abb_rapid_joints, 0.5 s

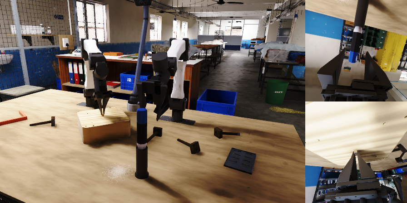R joints 47 19 90 46 91 0, 347 7 856, 30 31 -90, -72 69 -1, 7. L joints -4 -4 115 4 90 0, 514 330 950, 90 6 -43, -7 100 0, 58. Camera 1135 604 1220, -88 -37 -30, -39 92 2
T_ROB_R: MoveAbsJ [47.1,18.6,89.6,46.4,90.7,0.4], vmax, fine, tool0;
T_ROB_R: g_MoveTo 7.5;
T_ROB_L: MoveAbsJ [-3.7,-3.7,115.3,3.7,90.0,0.0], vmax, fine, tool0;
T_ROB_L: g_MoveTo 58.5;

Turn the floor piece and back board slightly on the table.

T_ROB_R: MoveAbsJ [47.2,18.5,89.7,46.4,91.0,2.8], vmax, fine, tool0;
T_ROB_R: g_MoveTo 22.4;
